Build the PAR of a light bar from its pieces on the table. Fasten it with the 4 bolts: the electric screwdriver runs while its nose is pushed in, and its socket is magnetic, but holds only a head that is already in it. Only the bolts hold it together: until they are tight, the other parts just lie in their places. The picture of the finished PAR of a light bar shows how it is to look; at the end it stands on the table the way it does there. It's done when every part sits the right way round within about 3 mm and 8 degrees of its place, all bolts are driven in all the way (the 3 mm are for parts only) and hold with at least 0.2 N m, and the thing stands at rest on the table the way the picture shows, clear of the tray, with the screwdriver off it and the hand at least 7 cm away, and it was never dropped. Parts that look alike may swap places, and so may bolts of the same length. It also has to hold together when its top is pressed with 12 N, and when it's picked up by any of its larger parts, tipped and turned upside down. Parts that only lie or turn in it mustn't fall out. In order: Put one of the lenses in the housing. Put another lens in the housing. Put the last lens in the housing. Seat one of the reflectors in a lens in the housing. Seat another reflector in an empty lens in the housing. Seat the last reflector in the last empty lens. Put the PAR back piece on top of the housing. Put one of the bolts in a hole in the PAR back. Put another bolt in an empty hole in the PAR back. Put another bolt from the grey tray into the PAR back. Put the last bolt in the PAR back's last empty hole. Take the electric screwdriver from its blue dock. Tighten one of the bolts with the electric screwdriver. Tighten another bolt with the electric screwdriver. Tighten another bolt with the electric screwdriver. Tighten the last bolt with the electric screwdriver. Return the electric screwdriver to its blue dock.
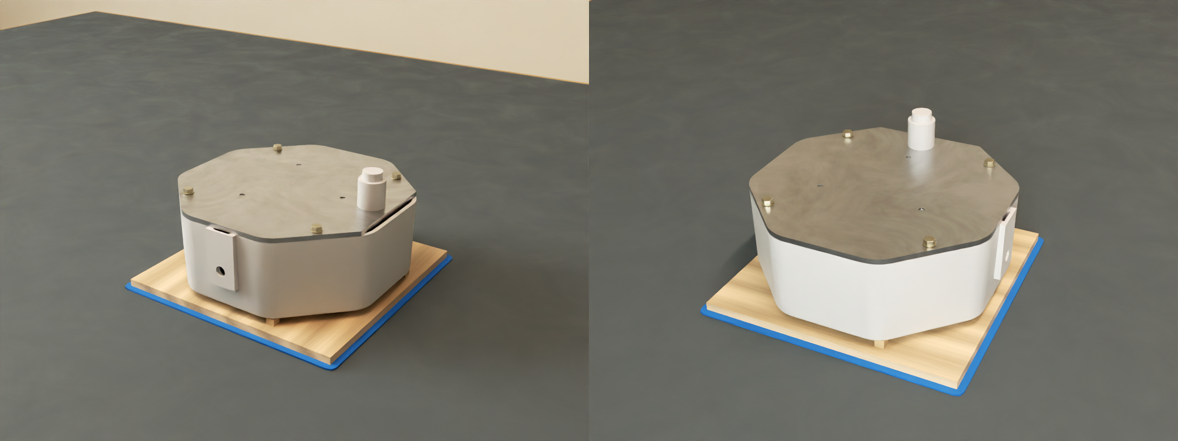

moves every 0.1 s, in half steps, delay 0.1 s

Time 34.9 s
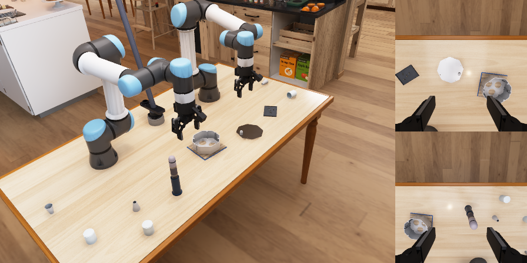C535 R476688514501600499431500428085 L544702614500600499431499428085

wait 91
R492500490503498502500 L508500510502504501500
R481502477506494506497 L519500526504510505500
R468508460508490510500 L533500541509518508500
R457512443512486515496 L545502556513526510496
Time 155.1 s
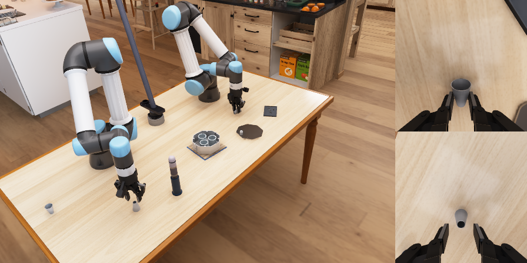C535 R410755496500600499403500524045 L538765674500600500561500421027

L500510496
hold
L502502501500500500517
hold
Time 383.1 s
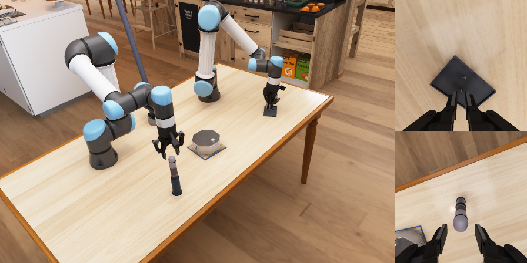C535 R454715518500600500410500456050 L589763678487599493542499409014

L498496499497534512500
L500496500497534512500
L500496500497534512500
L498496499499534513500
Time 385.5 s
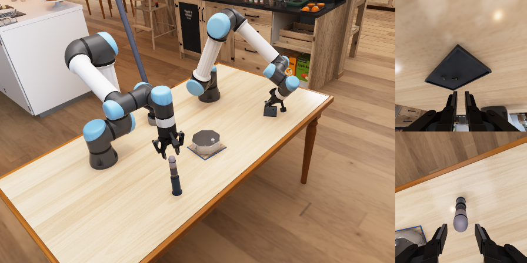C535 R454715518500600500410500456050 L587761678473576559409500458014

L500504500512534503500
L500504500512534503500
L501502498513536501500
L501502498513536501500
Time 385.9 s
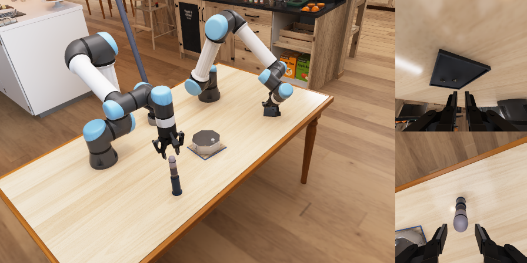C535 R454715518500600500410500456050 L587761678488570571401500483014

L502504501512534500500
L502504501513534498500
L500502500513534498500
L501502498511536497500
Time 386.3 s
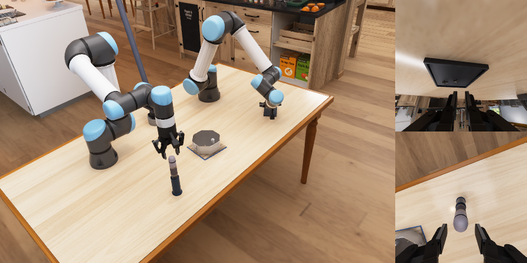C535 R454715518500600500410500456050 L587762678507562578400500509014

L503504499511536497500
L503504499512534496500
L503504499510534495500
L502504501510536495500
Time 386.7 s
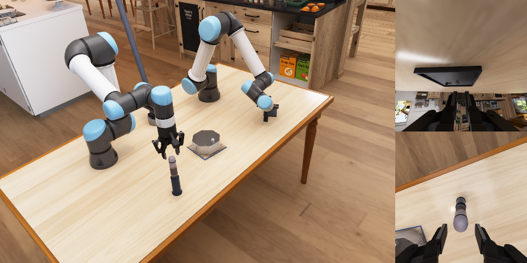C535 R454715518500600500410500456050 L588763678529555578406500535014

L500504500511536493500
L501504498511534493500
L501502498509528494500
L503502499506522494500
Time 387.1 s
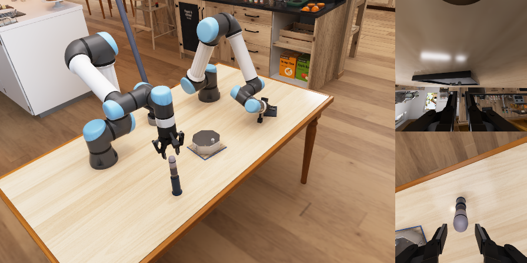C535 R454715518500600500410500456050 L588763678551547572418500558014

hold
L500502500502504497500
L500500500501502498500
hold
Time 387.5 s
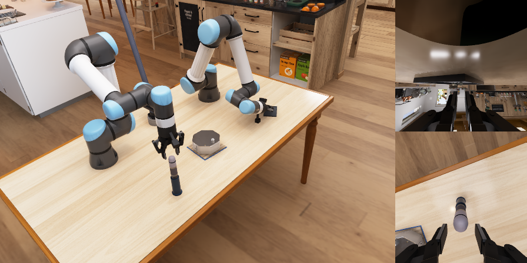C535 R454715518500600500410500456050 L589764677557544569423501564014

hold
hold
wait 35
L498504499500498500500
L498510496500496500500
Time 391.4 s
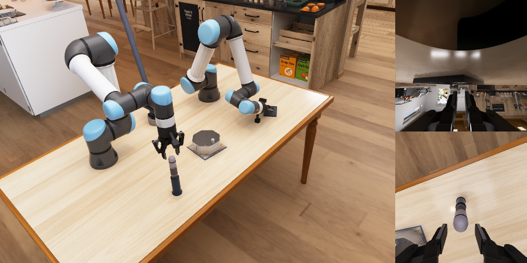C535 R454715518500600500410500456050 L588764677557545569423501563014

L499514497
L500516500
L502514501
L502510501
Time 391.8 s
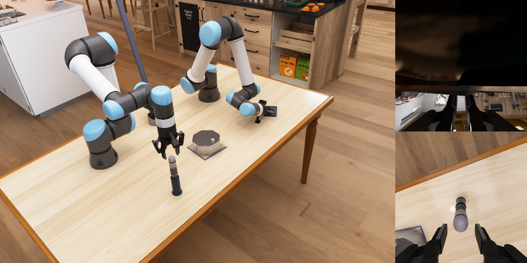C535 R454715518500600500410500456050 L588767677556544570422501562014

hold
hold
hold
hold
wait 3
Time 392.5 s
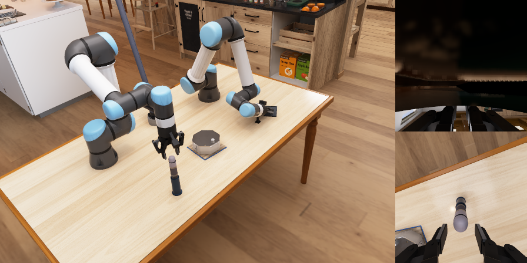C535 R454715518500600500410500456050 L589767677556544570422501563014

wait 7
L499504502500500500486
hold
hold
hold
